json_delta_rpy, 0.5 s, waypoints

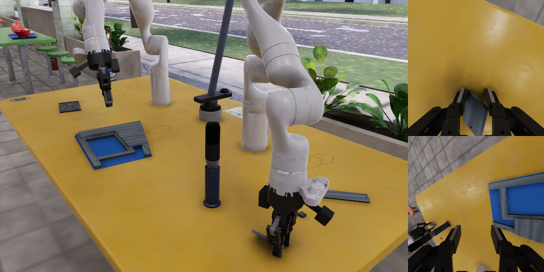R 508 120 215, 8 47 -88, -29 -83 -47, 54. L 405 760 24, 0 1 -100, 94 34 0, 37. Camera 914 1144 536, -56 -73 -39, -79 61 0

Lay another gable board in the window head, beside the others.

{"right": {"position": {"x": 0.2, "y": -0.3, "z": -0.2}}, "left": {"position": {"x": -0.2, "y": -0.8, "z": -1.2}, "rotation": {"roll": 0.0, "pitch": 0.0, "yaw": 0.1}, "grip": 0.00}}
